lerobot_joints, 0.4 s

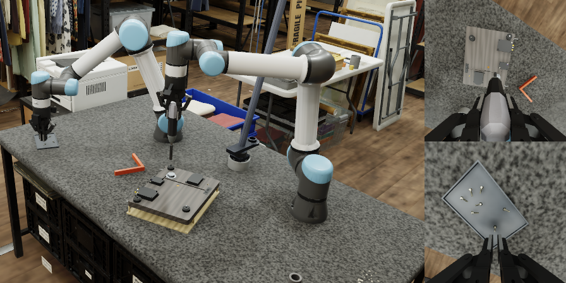R joints -40 25 106 131 89 -67, 591 -681 55, 3 0 -100, -47 89 -1, 7. L joints 38 7 81 88 90 68, 407 -22 359, 1 1 -100, 50 -87 0, 32. Camera 1482 1122 1032, -67 -59 -44, -69 72 9
{"right_j1.pos": -39.7, "right_j2.pos": 24.5, "right_j3.pos": 106.3, "right_j4.pos": 131.4, "right_j5.pos": 88.7, "right_j6.pos": -67.4, "right_grip.pos": 9, "left_j1.pos": 38.2, "left_j2.pos": 7.2, "left_j3.pos": 80.8, "left_j4.pos": 88.4, "left_j5.pos": 90.4, "left_j6.pos": 68.3, "left_grip.pos": 38}

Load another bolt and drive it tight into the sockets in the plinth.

{"right_j1.pos": -39.5, "right_j2.pos": 26.7, "right_j3.pos": 106.8, "right_j4.pos": 134.0, "right_j5.pos": 88.7, "right_j6.pos": -66.4, "right_grip.pos": 10, "left_j1.pos": 38.2, "left_j2.pos": 7.2, "left_j3.pos": 80.6, "left_j4.pos": 88.2, "left_j5.pos": 90.4, "left_j6.pos": 68.3, "left_grip.pos": 26}
